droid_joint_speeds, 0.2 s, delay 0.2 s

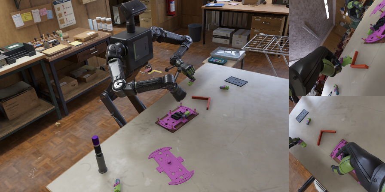R joints 61 39 -54 81 94 -83 38, 490 -130 912, -61 49 -62, 79 29 -54, 21, tips 15 22 125, 15 72 126, 7 44 75, -10 40 66, -22 39 60. L joints 48 57 -86 135 -27 -63 68, 450 133 892, 69 3 -72, -64 49 -59, 6, tips 15 -32 124, 15 -61 126, 7 -45 62, -10 -43 56, -22 -42 51. Torso joints 389. Base. Camera 1262 -1291 1759, -58 63 -52, 77 63 -9

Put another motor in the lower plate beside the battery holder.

[-0.09, -0.33, 0.07, -0.45, 0.31, -0.07, 0.18, 0.79, 0.000, 0.000, 0.000, 0.000, 0.000, 0.000, 0.000, 0.000, 0.000, 0.000, 0.000, 0.000, 0.000, 0.000, 0.000, 0.01, -0.33, -0.17, -0.28, -0.74, 0.40, -0.09, 1.00, 0.000, 0.000, 0.000, 0.000, 0.000, 0.000, 0.000, 0.000, 0.000, 0.000, 0.000, 0.000, 0.000, 0.000, 0.000, 0.001, 0.000, 0.000, 0.00]
